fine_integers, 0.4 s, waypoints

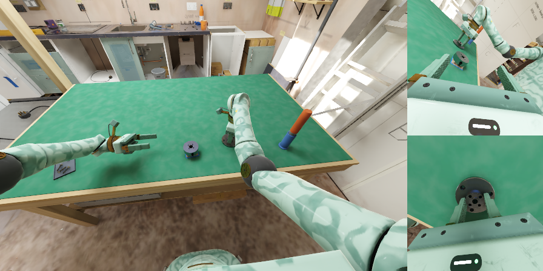R 611 -200 26, 0 0 -100, 87 -49 0, 40. L 554 173 117, 1 -100 0, -87 -1 50, 110. Base. Camera 168 -8 554, 67 -7 -74, -11 -99 0
61052,-19974,2576,-27116,-15793,22,3962,55439,17262,11685,14180,-8106,8247,10976,0,0,0

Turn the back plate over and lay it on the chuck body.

61053,-20008,3160,-27100,-15817,-34,2958,55405,16599,12021,14180,-8144,8268,10976,-3,7,-10
